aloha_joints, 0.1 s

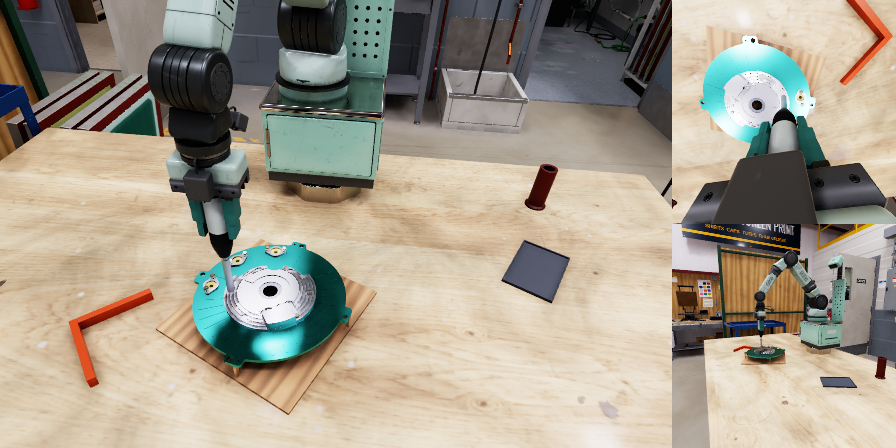R joints 9 34 -1 112 1 34 -9, 438 -107 193, -1 0 -100, -2 -100 0, 35. Camera 916 107 600, -78 -6 -62, -11 99 3
[0.163, 0.587, -0.015, 1.962, 0.014, 0.592, -0.164, 0.37]

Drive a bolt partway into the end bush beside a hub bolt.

[0.161, 0.597, -0.017, 1.965, 0.012, 0.581, -0.161, 0.00]
